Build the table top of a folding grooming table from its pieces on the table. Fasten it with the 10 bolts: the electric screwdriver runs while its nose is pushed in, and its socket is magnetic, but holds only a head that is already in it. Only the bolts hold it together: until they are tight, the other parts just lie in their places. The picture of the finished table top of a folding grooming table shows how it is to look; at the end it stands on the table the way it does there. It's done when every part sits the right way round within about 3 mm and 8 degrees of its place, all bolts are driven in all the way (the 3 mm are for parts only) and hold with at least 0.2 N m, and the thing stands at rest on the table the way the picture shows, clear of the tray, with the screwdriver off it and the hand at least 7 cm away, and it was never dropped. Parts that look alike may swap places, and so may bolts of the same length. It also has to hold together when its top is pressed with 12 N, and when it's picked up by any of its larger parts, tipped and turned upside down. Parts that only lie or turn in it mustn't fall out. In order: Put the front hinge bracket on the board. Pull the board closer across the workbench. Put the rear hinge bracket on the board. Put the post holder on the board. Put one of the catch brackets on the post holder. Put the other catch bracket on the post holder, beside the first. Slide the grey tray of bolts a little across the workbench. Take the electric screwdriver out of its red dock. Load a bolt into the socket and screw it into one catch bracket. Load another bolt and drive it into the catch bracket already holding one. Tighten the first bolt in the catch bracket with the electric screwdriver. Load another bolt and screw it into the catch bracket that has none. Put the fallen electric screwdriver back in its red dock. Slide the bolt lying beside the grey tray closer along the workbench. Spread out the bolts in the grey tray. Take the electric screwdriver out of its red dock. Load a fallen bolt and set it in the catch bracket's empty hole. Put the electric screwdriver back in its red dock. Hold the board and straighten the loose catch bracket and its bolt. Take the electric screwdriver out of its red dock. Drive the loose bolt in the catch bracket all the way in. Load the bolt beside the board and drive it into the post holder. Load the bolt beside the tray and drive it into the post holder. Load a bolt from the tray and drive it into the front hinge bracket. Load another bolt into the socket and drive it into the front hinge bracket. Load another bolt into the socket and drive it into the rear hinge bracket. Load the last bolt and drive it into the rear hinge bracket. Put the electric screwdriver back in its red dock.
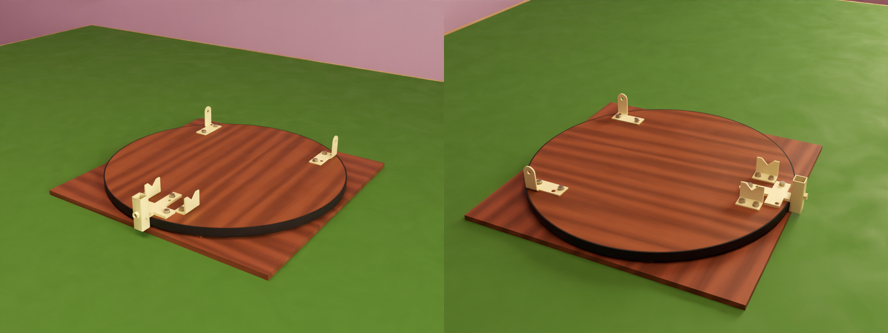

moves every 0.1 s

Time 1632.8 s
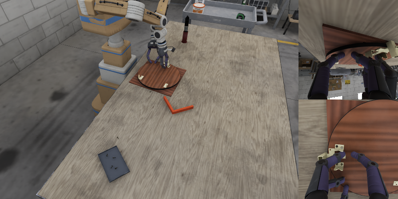C545 R525694531520598490456500410013t500484646i500514646e478594509 L505695545496575434600500494015t500515646i500484647e526616638

R501499499 Li500489504
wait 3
R500499499 Li500490504
hold
hold
R500499499500501500500
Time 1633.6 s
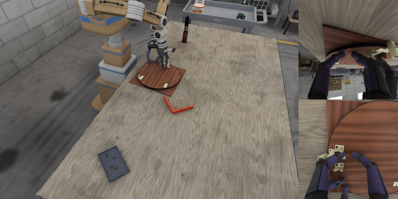C545 R526694531520598491456500410013t500484646i500514646e478594509 L505695545496575434600500494015t500515646i500484647e526616638

Li500490504
hold
Li500491503
hold
hold
hold
hold
Li500492503
Lt500504502
hold
Rt500501500
Li500493503
hold
hold
R500499499
Li500494503
hold
hold
Rt500499500
Li500495503
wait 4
Li500495503
hold
hold
Li500495503
hold
hold
Li500495502
Lt500503501
hold
Li500496502
hold
hold
Rt500500501
Lt500502502
hold
hold
Li500497502
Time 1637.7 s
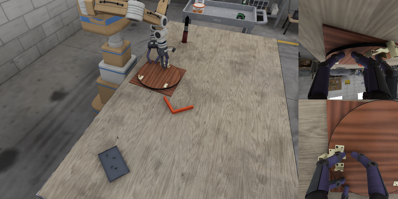C545 R526694531520598491456500410013t500485646i500514646e478594509 L505695545496575434600499494014t500515646i500484647e525616638

hold
Rt500499500 Li500498502
Lt500503501
hold
hold
Li500498502
Rt500499499
hold
hold
hold
Li500498501
Rt500500501
hold
Li500499501
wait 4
Li500500501
hold
Li500500502
hold
hold
Li500500501
L498511501t500501501
R501499499 L498511502
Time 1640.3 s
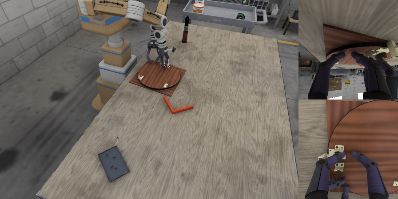C545 R526694531520598490456500410013t500484646i500514646e478595509 L505695545496575434600499494014t500516646i500485647e525617638

R501499498
L497511502
R502499498
Lt500500501
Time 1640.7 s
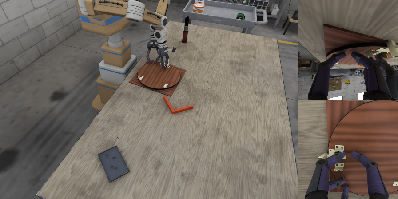C545 R526694531519598491456500410013t500485646i500514646e478595509 L505695545497575434600499494014t500516646i500485647e525617638

R502499497 L497512502
hold
R503499497 L496512503
L495512503t500499501
R504499496
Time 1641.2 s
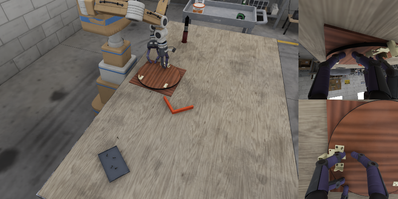C545 R526694531519598491456500410013t500485646i500514646e478595510 L505695545498574433600498495014t500517647i500486647e525617638

hold
R504499496499501499500 L495511503t500498500i500498501
R505499495
Lt500497500i500497501
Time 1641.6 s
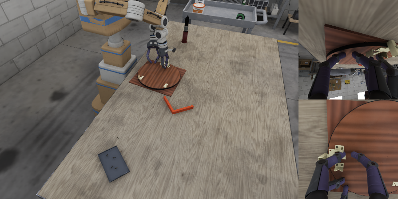C545 R526694531518598491457500410013t500485646i500514646e478595510 L505695545498574433600498495014t500517647i500487647e525617638

hold
Lt500496499i500496501
hold
Lt500496499i500496501
L495511503t500495499
Li500496501
hold
Lt500495499i500496501
Li500496502
Rt500499501 Lt500494499i500495502
hold
hold
hold
Lt500494499
hold
hold
Lt500493498i500495502
hold
hold
hold
hold
Rt500498501
hold
hold
Lt500493498
hold
hold
hold
Li500494503
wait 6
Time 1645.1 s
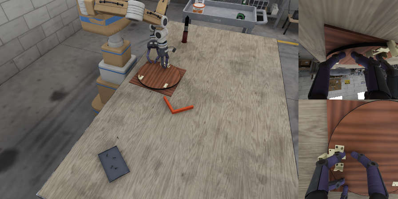C545 R526694531518598491457500410013t500485646i500514646e478595510 L505695545498575433600498494012t500515646i500486646e525617638

Li500493503
Lt500495499i500492503
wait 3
Lt500496499
Li500491503
hold
hold
Lt500497499
hold
Li500490502
Lt500497499
hold
Lt500498500i500490503
Rt500498500
L494508504
L494511503t500499500
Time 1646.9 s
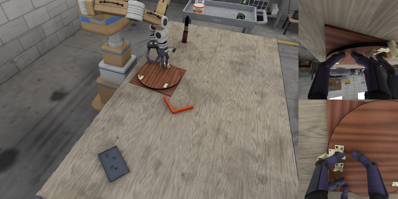C545 R526694531518598491457500410014t500484646i500514646e478595510 L504695545498575433600498494014t500515646i500485646e525617638

Rt500498501 L495511503t500498500
hold
L496509504i500490504
R505499496 L495511503
Rt500499501
hold
Lt500498500
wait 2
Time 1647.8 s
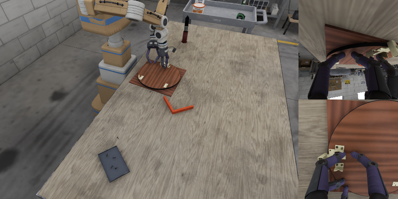C545 R526694531518598491457500410013t500485646i500514646e478595510 L504695545497574433600498494013t500516646i500485646e525617638

Li500490504
hold
Rt500498502
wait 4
Li500489504
Rt500497501
hold
Lt500498499
hold
hold
Li500488504
L495512503
L494512503t500497499
R506499495 L494512504i500487504
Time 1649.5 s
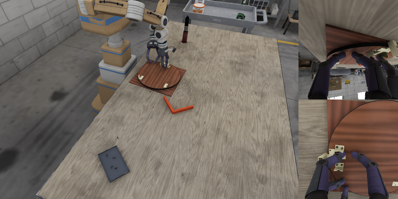C545 R526694531518598491457500410013t500485646i500514646e478595510 L504695545497574433600498494014t500517646i500486646e525617638

hold
R507500495t500497500 L494513504t500496499
L493513504t500495500i500486505
R507499494
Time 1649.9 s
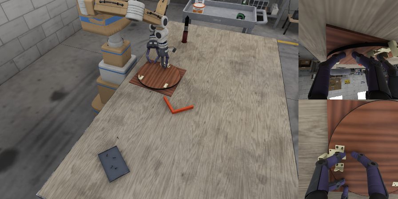C545 R526695531518598491457500410013t500485645i500514646e479595510 L504695545498574433600498495013t500517646i500487646e525617638

Li500485505
Rt500497502 Li500484504
L493513504t500494499
Rt500497502
Li500484504
Lt500494498i500483504
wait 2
Lt500494498
Li500482504
Rt500496502
hold
Li500481505
Lt500496499
hold
Li500481505
Li500480505
hold
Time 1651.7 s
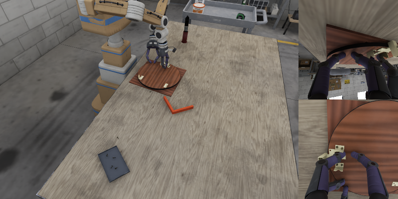C545 R526694531518598492458500409013t500485646i500514646e479595510 L504695545498574433600498495012t500515646i500486646e525617638

hold
Lt500497499
Li500479505
hold
Lt500497500
hold
Li500478506
hold
hold
L494513504
Lt500497499
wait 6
Lt500498499
Li500478505
hold
Rt500497502
Lt500498500
hold
hold
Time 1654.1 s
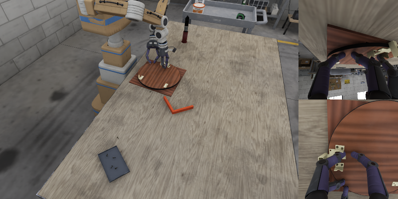C545 R526694531518598492458500409012t500485646i500514646e479595510 L504695545497574433600499495013t500515646i500486646e525617638

hold
Lt500499500
Rt500496501
Li500477505
hold
hold
hold
hold
Lt500500501i500476506
hold
hold
hold
hold
Lt500501500
hold
hold
Li500475505
hold
Li500474505
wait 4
Rt500496502 Li500473505
hold
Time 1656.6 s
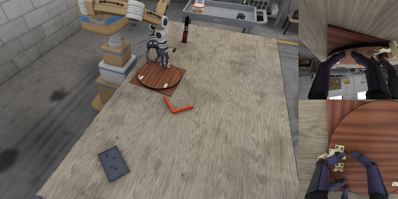C545 R526694531518598491458500409013t500485646i500514646e479595510 L504695545497574433600499495013t500515646i500486646e525617638

hold
Lt500501501
hold
Li500472505
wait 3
R506499495 L495513503t500502501
R505499496 L496513503
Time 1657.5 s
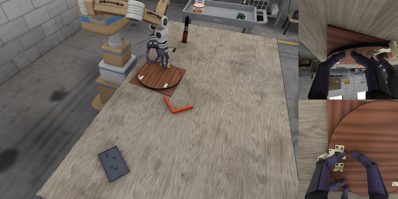C545 R526694531518598491457500410013t500485646i500514646e479595510 L504695545497574433600499495013t500515646i500485647e525617638

R504499496
L497513503t500503501
R503499497 L498513503
R502499498t500497501 Lt500504501
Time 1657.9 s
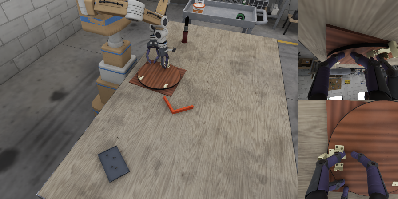C545 R526694531519598491457500410013t500484646i500514646e478595510 L504695545496574433600500494013t500514646i500484646e525617638

L498513502
R501499499 L498513502
R500499499 L498513502t500505502
R499499500 L498511502t500505502i500476505
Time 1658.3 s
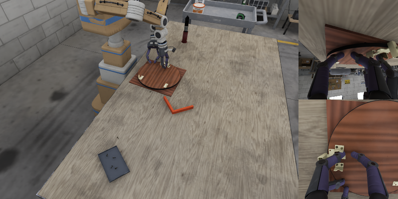C545 R526694531519598490456500410014t500484647i500514646e478595510 L505695545496574433600500494015t500514645i500482647e526617638

R498499500 L499510502t500506502
R498498501t500498500 Li500478505
R497496502 L498511501i500479505
R497491501 Li500481505
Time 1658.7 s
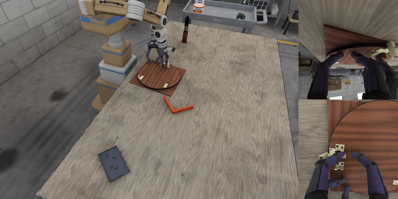C545 R525693531520598490456500410016t500482647i500514646e478594509 L505695545496575434600500494019t500516646i500480647e526617638

R499483500t500501499 Li500482505
R501476499t500502499 Li500483505
R503473497 Li500484505
R503477497 Li500485505
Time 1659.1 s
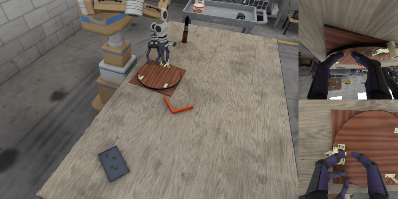C545 R526685531520598490456500410014t500483646i500514646e477588508 L505695545496575434600500494019t500516646i500480647e526617638

R501488498t500501500 Li500486505
R500496499 Li500486505
Li500487505
Li500487505
L498514500t500502501i500488504
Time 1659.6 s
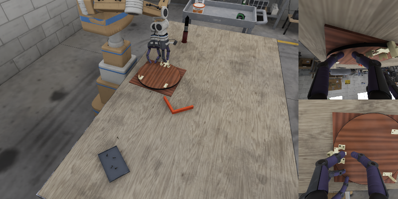C545 R527682531520598490456500410013t500484646i500514646e477586508 L505695545495575434600501494019t500517646i500482648e526617638

Li500488504
Rt500499501i500501501 Li500489504
Rt500490504i500511504 Lt500501501i500490504
Rt500474506i500530506
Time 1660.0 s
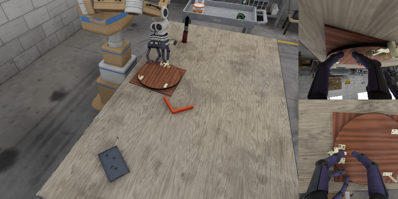C545 R527682531520598490456500410018t500482647i500517648e477586508 L505695545495575433600500494019t500517646i500482648e526617638

Rt500457503i500548502 Lt500500501i500491504
Rt500456498i500548497 Li500492504
Rt500467494i500534494
Ri500517495 Li500493503
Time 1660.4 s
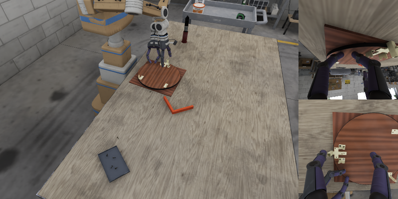C545 R527682531520598490456500410123t500430648i500570648e477586508 L505695545496575433600500494018t500517647i500481648e526617638

Rt500492497 Li500494503
Lt500499500i500495503
Li500496503
hold
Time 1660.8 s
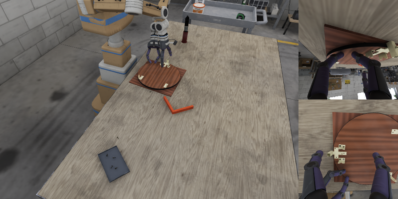C545 R527682531520598490456500410126t500425646i500574647e477586508 L505695545496575433600500494018t500517647i500481648e526617638

Li500497503
Li500498503
hold
Lt500498499i500499502
Li500500502
hold
Lt500497499i500500502
Li500501502
hold
L499511501t500496500i500501502
Li500502502
L500513501
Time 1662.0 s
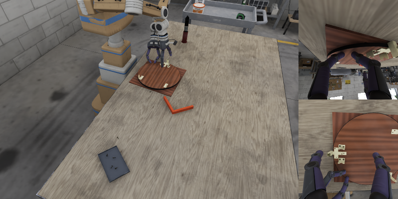C545 R527682531520598490456500410126t500425646i500574647e477586508 L504695545495575434600500493016t500516646i500483647e526617638

Li500502501
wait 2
Li500503501
Lt500498499
hold
Li500504500
hold
Li500504500
L500513501
Li500505501
L500511502
Li500506500
L501513501
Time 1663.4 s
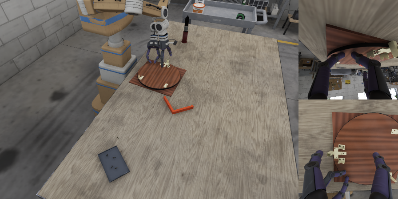C545 R527682531520598490456500410126t500425646i500574647e477586508 L504695545495575434600500493014t500515646i500484647e526617638

Lt500498500
L501513501
hold
Li500506500
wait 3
Lt500499501i500507500
hold
R499500500t500508500i500492500
R500501500502500501500t500513500i500488500
R501503500504500502500t500512500i500489500 Li500508499
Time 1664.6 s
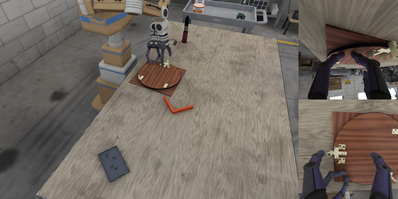C545 R527682531519598490456500410123t500430646i500570647e477586508 L504695545495575433600500493014t500515646i500484647e526617638

R503505500505501502500t500509500i500490499 Lt500500501
R504506501506501502500t500507500i500489500
R503506502506500503500t500505500i500489500 Lt500501500
R503506501506500503500t500505500i500488500
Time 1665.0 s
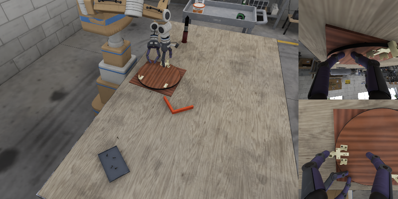C545 R528685532515599499455506411094t500443646i500554647e477590508 L504695545496575433600500493014t500514646i500484647e526617638

R503507501506501503500t500506500i500489498 Li500509498
R503507500506501503500t500507500i500488493
R503506500506501503500t500508500i500488487 Lt500501501
R503506501506501504500t500508498i500488486 Li500508499
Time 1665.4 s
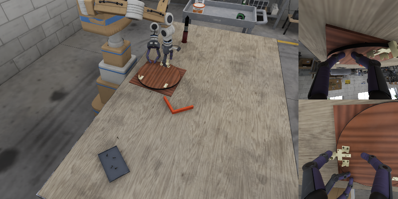C545 R530688532510599507454511412074t500450646i500540643e478593509 L504695545496575433600500493013t500515645i500485646e525617638

R503506501506500504500t500508495i500489490
R503506501506500502500t500508492i500489495
R503506500505501501500t500509489i500490498
R502506500503501501500t500512489i500488500
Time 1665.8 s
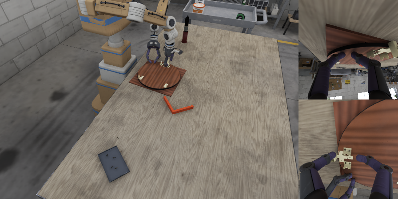C545 R532691533505599516452517414046t500462638i500525630e479598512 L504695545496575433600500494013t500515646i500485646e525617638

R500506500501500501500t500510492i500488500
R499504499t500507496i500495500
Rt500505499i500495500 Lt500502502
R499500499t500505500
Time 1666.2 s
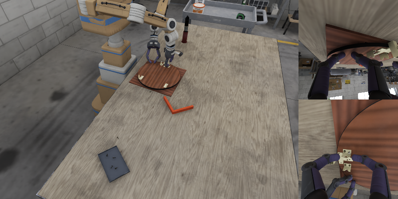C545 R532693533504598517452517414026t500473630i500516631e480599514 L504695545496575433600500494013t500515646i500485647e525617638

Rt500508500
Rt500507500
Rt500505498i500493497
Rt500509495i500485491
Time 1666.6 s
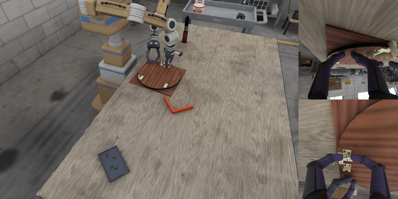C545 R532693533504598517452517414015t500481630i500512630e480600514 L504695545496575433600500494013t500515646i500485647e525617638

Rt500513492i500480486 Lt500503502
Rt500511495i500486491
Rt500499504i500512507
hold
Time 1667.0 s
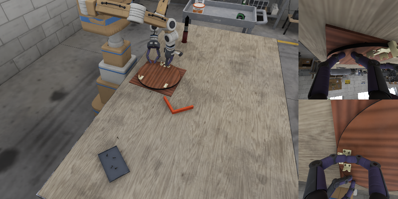C545 R532693533504598517452517414000t500489626i500502625e480600514 L504695545496575433600500494013t500515646i500485647e525617638

Lt500504502
hold
hold
hold
Lt500505502i500506499
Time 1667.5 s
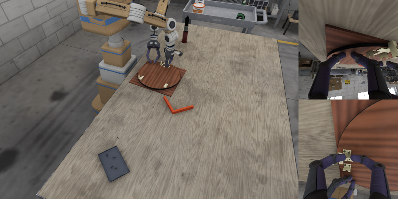C545 R532693533504598517452517414010t500486630i500513630e480600514 L504695545496575433600499494011t500514646i500487646e525617638

hold
Li500505499
Lt500506502i500504499
hold
Li500503499
hold
Lt500506503
Li500502500
Lt500507503
hold
hold
Lt500508504i500501501
hold
hold
Lt500509504
Li500500501
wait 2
Lt500510503
Li500499501
Lt500511503
hold
R499500500
R499501500 Lt500510504i500497502
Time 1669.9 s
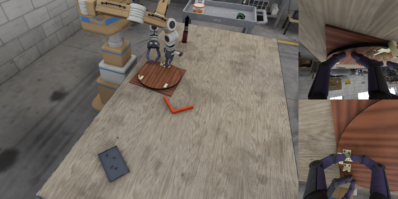C545 R532693533504598517452517414010t500486630i500513630e480600514 L504695545496575433600499494011t500515645i500487646e525617638

R499503501501500500500
R499504501
R499504500 Li500496502
R499504500
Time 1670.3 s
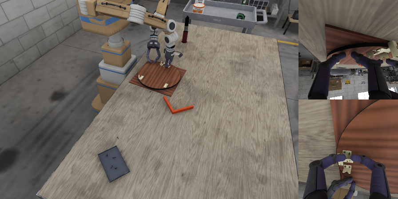C545 R532695533504598518452518414010t500486630i500513630e480601514 L504695545496575433600499494011t500515645i500487646e525617638

R499504500
R499503500 Li500495502
R499503500
R499503500
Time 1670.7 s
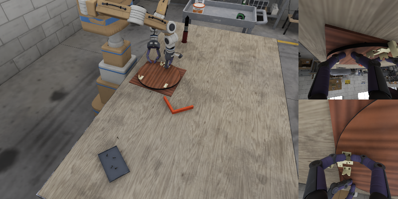C545 R532697533504598518452517414010t500486630i500513630e480603515 L504695545496575433600499494011t500514645i500486646e525617638

R499502500
R499502500 Li500495503
Li500494503
R498501500
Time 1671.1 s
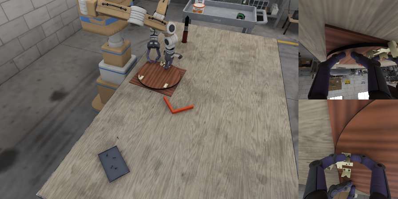C545 R532698533504598518452518414010t500486630i500513630e480603515 L504695545496575433600499494011t500514645i500486646e525617638

hold
hold
Li500493503
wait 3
Li500492503
Rt500500501 Lt500511504
Ri500500501
hold
Li500491504
R499500500
hold
hold
Li500490504
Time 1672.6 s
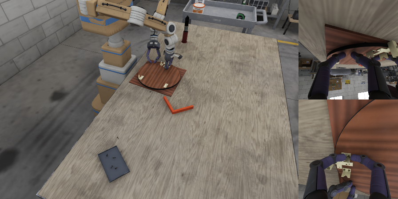C545 R532699533504598518452517414009t500487630i500513631e480604515 L504695545496575433600499494011t500514645i500486646e525617638

hold
Ri500501500
Li500489504
Rt500499500 Lt500512504
hold
Rt500499500
Li500488504
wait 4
Li500487504
hold
Li500487505
hold
Li500486505
hold
hold
Rt500501500i500500501
Li500485505
hold
hold
hold
Rt500499501 Li500484505
hold
Rt500499500
hold
Li500483505
Lt500513504
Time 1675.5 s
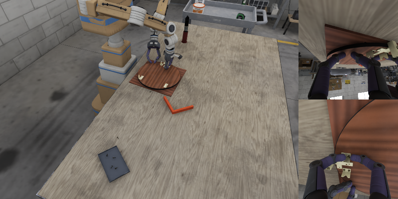C545 R532699533504598518452517414010t500486630i500513630e480604515 L505695545496575433600500494012t500514645i500486646e525617638

hold
Ri500501500
Li500482505
hold
Ri500501501
Rt500500501
Li500482505
Li500481505
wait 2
R498500499t500505500i500495500
Li500481505
Ri500495500
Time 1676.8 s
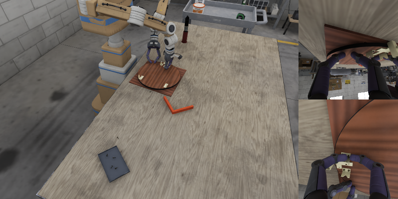C545 R532698533504598518452517414004t500490630i500511631e480604515 L505695545496575433600500494012t500514645i500486646e525617638

Rt500499500i500499500
Rt500504497i500492495
Rt500509493i500484489 Li500480505
Rt500512492i500481487
Rt500508495i500487492
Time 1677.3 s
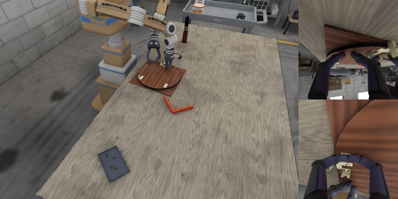C545 R532699533504598518452517414000t500491629i500507629e480604515 L505695545496575433600500494013t500514645i500485646e525617638

Rt500506497i500490495
Rt500504498i500494497
Rt500501500i500498500
hold
Rt500502499
Ri500497499
hold
hold
Li500480505
hold
hold
hold
Lt500512504
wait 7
Li500479505
hold
Lt500512503
hold
hold
hold
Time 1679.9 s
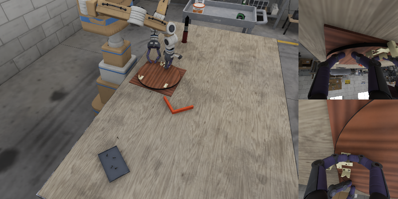C545 R532699533504598518452517414000t500491629i500508630e480603515 L505695545496575433600500494014t500516646i500485646e525617638

Li500480506
hold
R498499500 Lt500510504
R499498500 Lt500509503
R499498500t500503499
R499497500i500495498 Lt500509503
Rt500504498i500494497 Lt500508503
R499496500t500504498i500493496
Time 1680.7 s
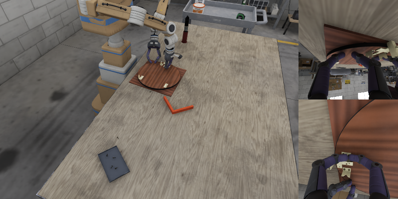C545 R532698533504598518452517414000t500492630i500508631e480603515 L505695545496575433600500494015t500516646i500485647e526617638

Rt500505497i500491495 Li500480505
Ri500490494 Lt500507503
Rt500505497i500489493
Rt500506496i500488492
Rt500507496i500487491 Lt500507502
Ri500486491 Li500481505
Rt500508495i500485490
Ri500484489
Rt500509494i500483488 Li500482505
hold
Rt500510494i500482487
Rt500510493i500481486 Lt500506502
Rt500511493i500480485
Rt500511492i500479484
hold
Rt500512492i500478483 Li500483505
Rt500512491i500477482
Rt500513491i500477481
Ri500476480
Rt500514490
hold
Lt500505502
Li500484505
hold
hold
hold
Rt500513490
Ri500475479
hold
Li500485505
hold
Rt500513491 Li500485504
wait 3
Lt500505502i500486505
hold
hold
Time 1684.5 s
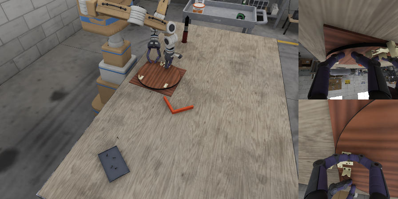C545 R532698534504598518452517414000t500493630i500508632e480603514 L505695545496575433600500494015t500515646i500484647e526617638

Li500487505
hold
hold
hold
Ri500475478
Lt500504501
hold
hold
Li500487505
hold
Lt500503502
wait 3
R498497500
R498496500t500513492 Lt500503501i500488504
